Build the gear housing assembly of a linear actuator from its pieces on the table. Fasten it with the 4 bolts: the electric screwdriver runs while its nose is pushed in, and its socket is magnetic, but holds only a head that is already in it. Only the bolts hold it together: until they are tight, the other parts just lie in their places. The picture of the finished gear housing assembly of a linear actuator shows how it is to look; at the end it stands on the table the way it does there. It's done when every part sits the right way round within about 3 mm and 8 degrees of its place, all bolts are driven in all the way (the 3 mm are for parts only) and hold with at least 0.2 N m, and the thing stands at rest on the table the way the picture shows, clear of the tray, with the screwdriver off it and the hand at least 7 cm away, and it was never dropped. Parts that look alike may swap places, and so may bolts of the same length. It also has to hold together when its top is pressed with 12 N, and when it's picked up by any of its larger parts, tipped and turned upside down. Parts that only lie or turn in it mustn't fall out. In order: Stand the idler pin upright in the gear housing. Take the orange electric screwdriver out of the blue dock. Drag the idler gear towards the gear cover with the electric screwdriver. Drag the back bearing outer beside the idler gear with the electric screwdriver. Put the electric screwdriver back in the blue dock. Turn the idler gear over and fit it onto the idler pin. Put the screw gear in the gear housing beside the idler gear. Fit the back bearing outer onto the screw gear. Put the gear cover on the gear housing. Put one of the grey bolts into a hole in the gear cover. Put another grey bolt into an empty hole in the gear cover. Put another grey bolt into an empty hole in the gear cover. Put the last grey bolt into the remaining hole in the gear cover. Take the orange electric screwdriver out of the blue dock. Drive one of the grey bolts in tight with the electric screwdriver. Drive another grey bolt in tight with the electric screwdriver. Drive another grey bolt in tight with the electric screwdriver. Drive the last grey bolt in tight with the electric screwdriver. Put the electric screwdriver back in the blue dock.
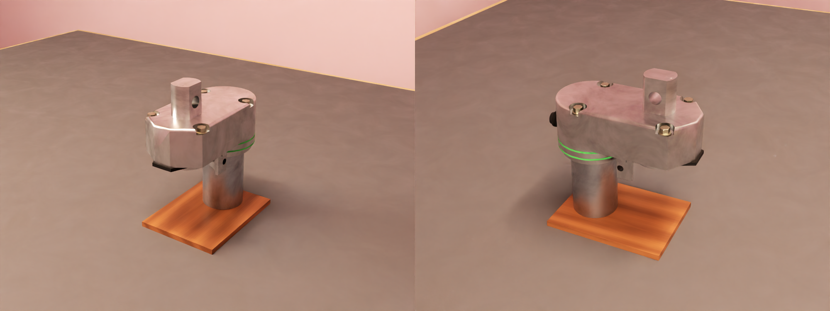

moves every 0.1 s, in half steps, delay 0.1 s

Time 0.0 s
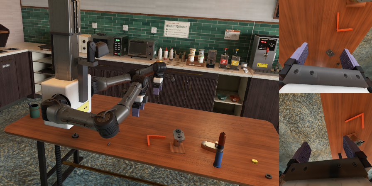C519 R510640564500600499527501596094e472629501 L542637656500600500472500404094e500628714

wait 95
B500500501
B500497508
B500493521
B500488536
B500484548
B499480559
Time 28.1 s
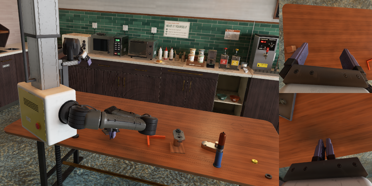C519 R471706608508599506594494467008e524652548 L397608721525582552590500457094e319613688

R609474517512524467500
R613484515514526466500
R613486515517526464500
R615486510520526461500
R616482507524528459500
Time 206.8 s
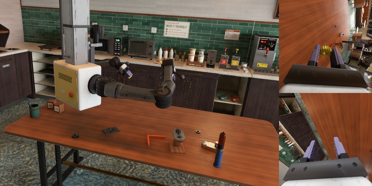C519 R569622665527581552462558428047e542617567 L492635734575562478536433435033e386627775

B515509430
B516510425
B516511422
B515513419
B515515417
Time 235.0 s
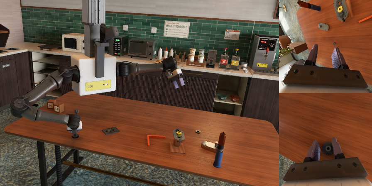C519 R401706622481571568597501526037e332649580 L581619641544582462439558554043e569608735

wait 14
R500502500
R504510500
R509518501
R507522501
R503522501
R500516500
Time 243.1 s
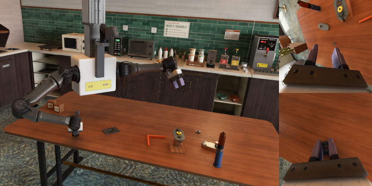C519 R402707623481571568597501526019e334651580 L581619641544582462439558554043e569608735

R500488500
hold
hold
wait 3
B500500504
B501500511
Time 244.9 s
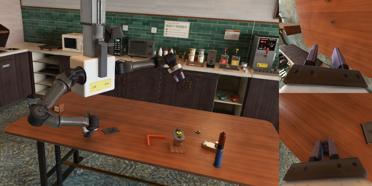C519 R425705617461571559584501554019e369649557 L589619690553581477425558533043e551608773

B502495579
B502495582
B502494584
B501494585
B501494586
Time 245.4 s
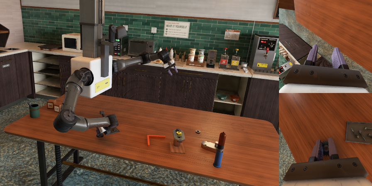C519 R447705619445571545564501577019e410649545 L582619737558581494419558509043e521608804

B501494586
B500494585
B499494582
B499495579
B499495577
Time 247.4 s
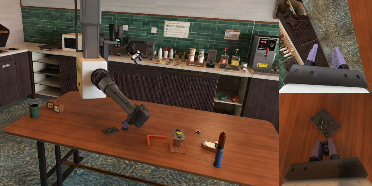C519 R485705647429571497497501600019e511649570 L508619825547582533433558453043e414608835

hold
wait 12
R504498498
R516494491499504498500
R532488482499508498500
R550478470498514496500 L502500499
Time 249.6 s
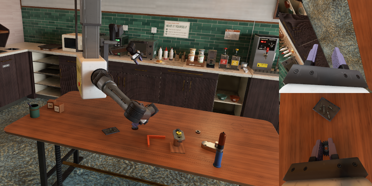C519 R506696635434574512520502598019e505637559 L509619825547582533433558453043e414608835

R586464451498532494500
R584464453498534496500
R584464453501536497500
R586464453501536497500
R586464453499536498500
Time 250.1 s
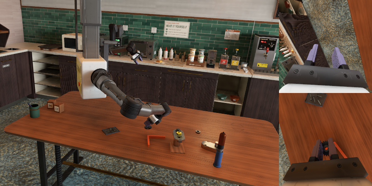C519 R529687622443577531549501587019e499628553 L509619825547582534433558453043e414608835

R589462454502536499500
R588462452503534501500
R587462450503534501500
R586464451503534501500
R586464453503532503500
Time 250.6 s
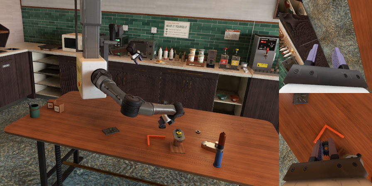C519 R552677609456576549574500567019e498626553 L509619825547582534433558453043e414608835

R588466452503530503500
R586472453503528503500e534504525
R578490454504526505500
R568510460503522503500
R544534475503516503500
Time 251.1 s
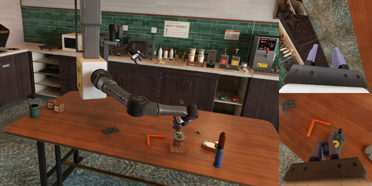C519 R574670596468572562589501546019e506627558 L509619825547582534433558453043e414608835

R522544491503510501500
R506542499
R501528502
R500514500
hold
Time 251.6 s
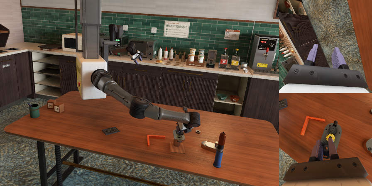C519 R578679594471571565592501540019e510632563 L509619825547582534433558453043e414608835

hold
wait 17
R501500497
R499502494
R499504494
R498506496
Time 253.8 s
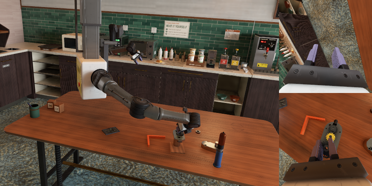C519 R578680593471571565592501540019e510632563 L509619825547582534433558453043e414608835

R499506498
R500508500
R500508500
R500506500
R500506500
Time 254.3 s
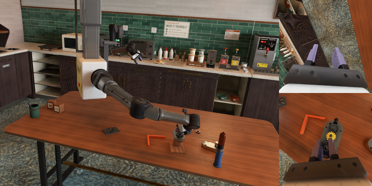C519 R578682593471571565592501540019e510633563 L509619825547582534433558453043e414608835

R501506502
R501504502
R501502502
R501502502
R502502504
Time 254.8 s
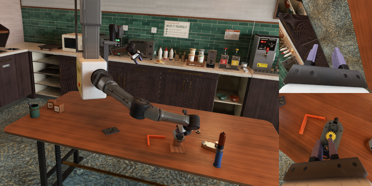C519 R578683593471571565592501540019e511633563 L509619825547582534433558453043e414608835

R501502502
R501502502
R500504500
R500504500
R500504500
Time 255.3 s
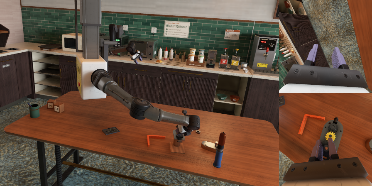C519 R578684594471571565592501540019e511634563 L509619825547582534433558453043e414608835

R500502500
R500502500
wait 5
R500502500500500500515
R500502500500500500510
hold
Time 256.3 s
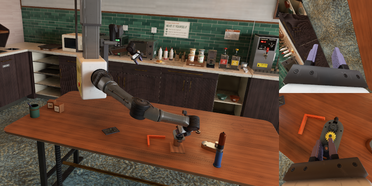C519 R578685594471571565592501540020e511634564 L509619825547582534433558453043e414608835

hold
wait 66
R500498500
R500486500
R502472499
R509456507496508500500
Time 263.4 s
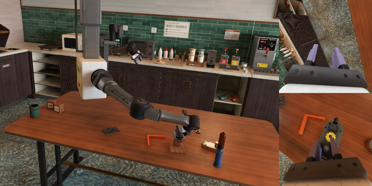C519 R578683594471571565592501540029e511634563 L509619825547582534433558453043e414608835

R519448518494516501503
R539464540489524500500
R559494562487532501508
R571520576487538501500
R571534576489544500505
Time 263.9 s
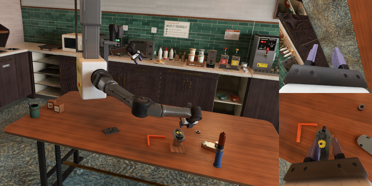C519 R588676604483576563598504521037e513631565 L509619825547582534433558453043e414608835

R571538574488546498500
R571538574490550498505e531510541
R571536576492552497500
R569536580495552498505
R567536580497552497500
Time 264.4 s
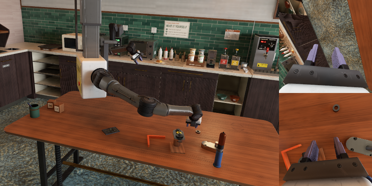C519 R606685624510581557597504477051e522634576 L509619825547582534433558453043e414607835

R565532581498554496500
R562528585499554494500
R559526588501552493500
R555526589503548492500
R551526589506546493500
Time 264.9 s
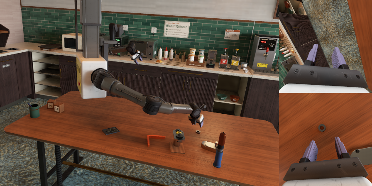C519 R623693646538581545576501435052e530638592 L509619825547582534433558453043e414607835

R544536577508542492500
R533550562508536492500
R521558539506526493500
R510556519502518495500
R505546502501512497500
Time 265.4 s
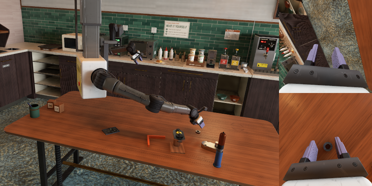C519 R632704663555576536553502415052e536643611 L509619825547582534433558453043e414607835

R501534497
R501520497
hold
hold
hold
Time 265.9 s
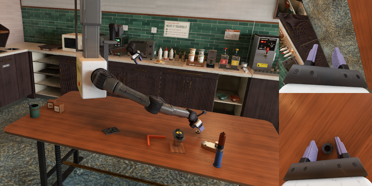C519 R632710663557575534549502413052e535647616 L509619825547582534433558453043e414607835

hold
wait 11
R500506500
R499516498
R499524498
R499522498
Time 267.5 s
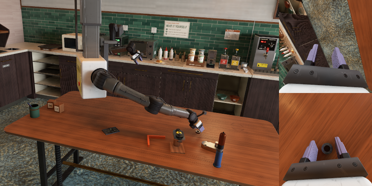C519 R632711663557575534549502413052e535648616 L509619825547582534433558453043e414607835

R500516500
hold
hold
hold
R500500500499500498460
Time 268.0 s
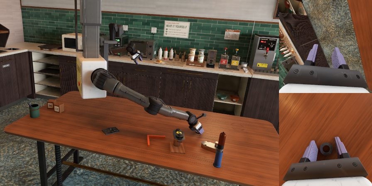C519 R632715662557575534549502413052e535650619 L509619825547582534433558453043e414607835

R500500500499500498460
R500500500500500500460
hold
R500500500500500500460
R500500500500500500460
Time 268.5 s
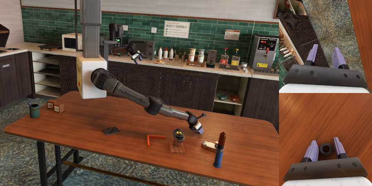C519 R632715662557575534550501413041e535650618 L509619825547582534433558453043e414607835

hold
hold
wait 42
R500490500
R500474500
R501454497498496501500
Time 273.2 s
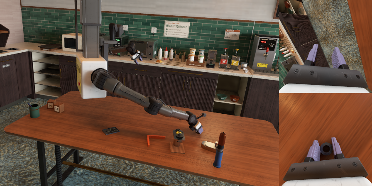C519 R632714662557575534550501413035e535650618 L509619825547582534433558453043e414607835

R498440494499490503500
R487432475497482503500
R475430452493474505500e494456420
R463440429494468507500
R457456414494462507500
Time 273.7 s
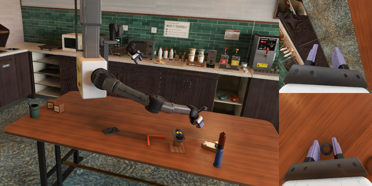C519 R629699657551577538559500420035e535641605 L509619825547582534433558454043e414607835

R450466408496458506500
R445468411496456506500
R441466412498454505500
R440462415499452503500
R437460418501452502500
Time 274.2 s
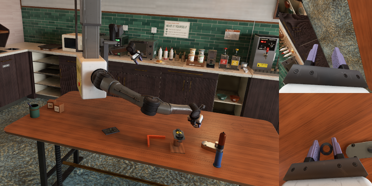C519 R616689634531581550585501447035e526636583 L509619825547582533433558453043e414608835

R433462420502452504500
R430462423503454503500
R429458426507454501500
R428456426507456501500
R426456427509460501500
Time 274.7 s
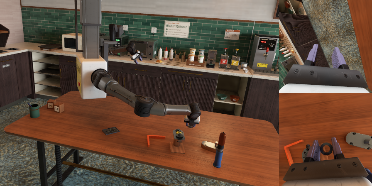C519 R599678614507580560599502486035e516631568 L509619825547582533433558453043e414608835

R425470432509464501500
R427488435508468499500
R444514450506472499500
R468536470506480499500
R486542488504488500500
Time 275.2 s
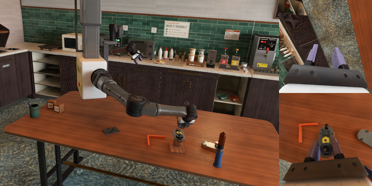C519 R580673596488576564599501517035e505627557 L509620825547582533433558453043e414608835

R495536498
R499522498
hold
hold
R501500502
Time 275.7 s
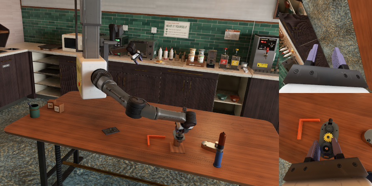C519 R579680595485574565598501522035e505630558 L509619825547582534433558453043e414608835

hold
hold
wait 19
R502502499500500504500
R504504498497500512500e517500515
R504508500494500518500
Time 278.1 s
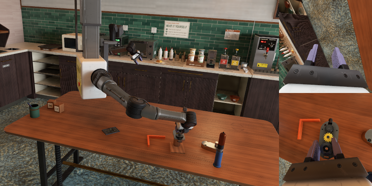C519 R579681595483574565597503522035e505630558 L509619825547582534433558453043e414608835

R503506501494500518500
R500506500497500514500
R499504498499500507500
R499504498
hold
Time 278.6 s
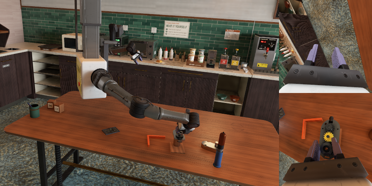C519 R579682595474574562596515522035e510631563 L509619825547582534433558453043e414608835

R500502500
R500502500
R497502499
R497500499501500497500
R496500500502500495500
R497502499502500490500
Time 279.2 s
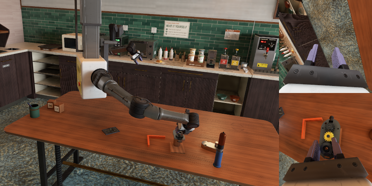C519 R579683595475574563597513522035e510631562 L509619825547582534433558453043e414608835

R500502500502500488500
R500502500502500488500
R500502500502500490500
R500504500502500490500
R500504500501500493500
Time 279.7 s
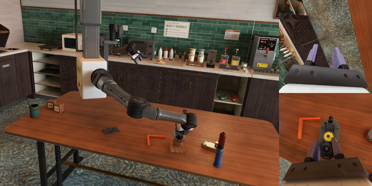C519 R578683595482575564597504522035e507631559 L509619825547582534433558453043e414608835

R500506500
R502506499
R500506500
R500504500
hold
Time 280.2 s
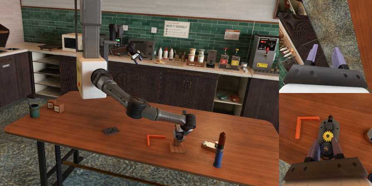C519 R578685595484575564598502522035e506631559 L509619825547582534433558453043e414608835

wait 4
R500500500502500499515
R500500500502500499510
R500502500500500500500
hold
hold
